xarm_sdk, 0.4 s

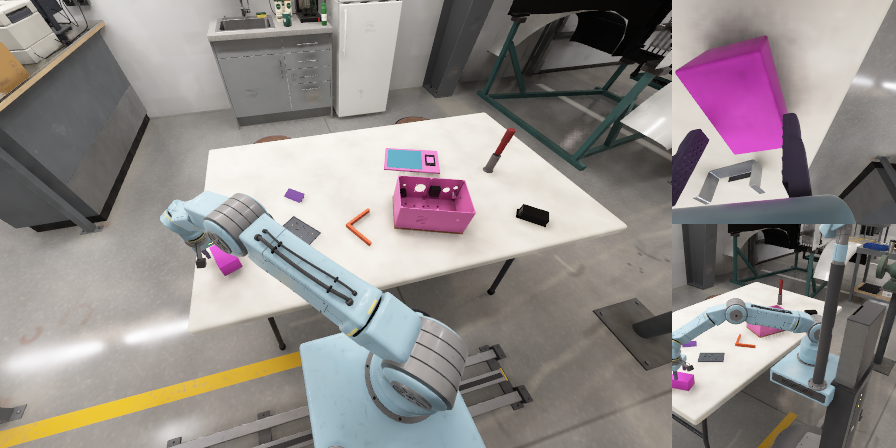R 558 468 842, 0 0 -100, -36 93 0, 72. Base. Camera 14 166 1564, 61 -16 -78, -25 -97 0
arm.set_servo_cartesian([558.0, 467.9, 842.4, -180.0, 0.1, -158.6])
arm.set_gripper_position(850)
base.move(0.0, 0.0, 0.0)

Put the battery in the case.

arm.set_servo_cartesian([557.1, 464.2, 821.6, -179.9, 0.1, -158.6])
base.move(0.0, -0.1, 0.0)
